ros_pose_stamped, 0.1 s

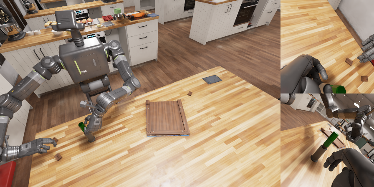R 456 -359 132, -5 35 -94, -8 93 35, 48, tips 15 15 125, 23 78 125, 6 79 125, -10 40 66, -21 39 60. L 467 -132 208, -60 -55 -58, -80 33 51, 5, tips 17 -32 107, 18 -61 107, 6 -43 74, -10 -41 66, -21 -39 60. Base. Camera 1009 15 850, -67 26 -69, 42 90 -7
right_pose: {position: {x: 0.4563, y: -0.3592, z: 0.1320}, orientation: {x: 0.046, y: -0.983, z: -0.177, w: 0.019}}
right_gripper: {position: 0.0485}
right_thumb: {thumb_x: 0.0148, thumb_y: 0.0149, thumb_z: 0.1246}
right_index: {index_x: 0.0232, index_y: 0.0782, index_z: 0.1253}
right_middle: {middle_x: 0.0059, middle_y: 0.0786, middle_z: 0.1252}
right_ring: {ring_x: -0.0101, ring_y: 0.0399, ring_z: 0.0660}
right_little: {little_x: -0.0215, little_y: 0.0395, little_z: 0.0596}
left_pose: {position: {x: 0.4670, y: -0.1321, z: 0.2078}, orientation: {x: 0.578, y: -0.677, z: 0.016, w: 0.456}}
left_gripper: {position: 0.0050}
left_thumb: {thumb_x: 0.0175, thumb_y: -0.0322, thumb_z: 0.1066}
left_index: {index_x: 0.0183, index_y: -0.0614, index_z: 0.1075}
left_middle: {middle_x: 0.0061, middle_y: -0.0431, middle_z: 0.0741}
left_ring: {ring_x: -0.0096, ring_y: -0.0406, ring_z: 0.0658}
left_little: {little_x: -0.0214, little_y: -0.0395, little_z: 0.0597}
base: {forward: 0.0000, left: 0.0000, turn_left: 0.000}

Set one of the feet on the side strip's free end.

right_pose: {position: {x: 0.4544, y: -0.3622, z: 0.1178}, orientation: {x: 0.112, y: -0.987, z: -0.110, w: 0.013}}
right_gripper: {position: 0.0488}
right_thumb: {thumb_x: 0.0149, thumb_y: 0.0147, thumb_z: 0.1246}
right_index: {index_x: 0.0233, index_y: 0.0783, index_z: 0.1253}
right_middle: {middle_x: 0.0058, middle_y: 0.0787, middle_z: 0.1252}
right_ring: {ring_x: -0.0103, ring_y: 0.0401, ring_z: 0.0662}
right_little: {little_x: -0.0207, little_y: 0.0395, little_z: 0.0595}
left_pose: {position: {x: 0.4670, y: -0.1322, z: 0.2078}, orientation: {x: 0.578, y: -0.677, z: 0.016, w: 0.456}}
left_thumb: {thumb_x: 0.0174, thumb_y: -0.0323, thumb_z: 0.1066}
left_index: {index_x: 0.0183, index_y: -0.0612, index_z: 0.1073}
left_middle: {middle_x: 0.0060, middle_y: -0.0434, middle_z: 0.0738}
left_ring: {ring_x: -0.0097, ring_y: -0.0406, ring_z: 0.0650}
left_little: {little_x: -0.0209, little_y: -0.0393, little_z: 0.0594}
base: {forward: 0.0000, left: 0.0002, turn_left: 0.000}
